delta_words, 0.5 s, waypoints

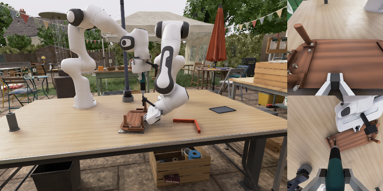R -11 123 946, 0 100 0, -43 0 -90, 31. L -10 346 812, -85 52 8, 9 0 100, 0. Camera 380, -1 25 97, 100 3 0

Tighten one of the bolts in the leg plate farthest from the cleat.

R left 2 down 22 away 4 tipaway 0 close 10 L down 6 away 2 tipaway 0 open 1
